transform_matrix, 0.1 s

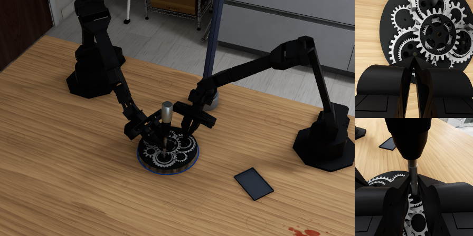R 342 -11 86, 26 82 -51, 96 -26 7, 11. L 241 24 43, 37 -16 -92, -4 -99 16, 0. Camera 1323 502 1231, -66 -31 -68, -41 91 -1
right matrix: 0.076 0.963 0.260 0.342 0.506 -0.262 0.822 -0.011 0.859 0.069 -0.507 0.086; gripper: 0.011
left matrix: 0.929 -0.045 0.366 0.241 0.017 -0.986 -0.164 0.024 0.369 0.158 -0.916 0.043; gripper: 0.000

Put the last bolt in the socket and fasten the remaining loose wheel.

right matrix: 0.083 0.961 0.266 0.342 0.508 -0.270 0.818 -0.011 0.857 0.067 -0.511 0.086; gripper: 0.001
left matrix: 0.930 -0.044 0.365 0.241 0.017 -0.986 -0.164 0.024 0.368 0.158 -0.916 0.043
